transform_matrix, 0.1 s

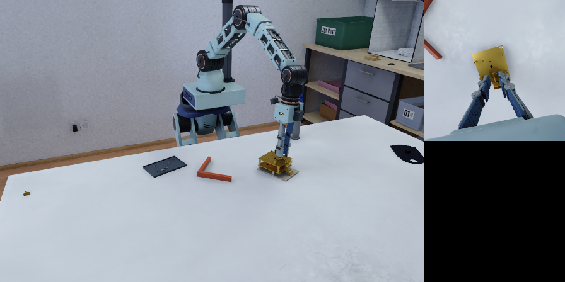R 631 61 93, 2 -8 -100, -42 90 -8, 25. Base. Camera 1583 -574 663, -85 31 -43, 35 94 -1
matrix: -0.906 -0.423 0.018 0.631 -0.424 0.903 -0.077 0.061 0.016 -0.078 -0.997 0.093; gripper: 0.025
base: 0.000 0.000 0.000

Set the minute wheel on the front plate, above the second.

matrix: -0.906 -0.423 0.020 0.631 -0.423 0.902 -0.079 0.061 0.015 -0.080 -0.997 0.097
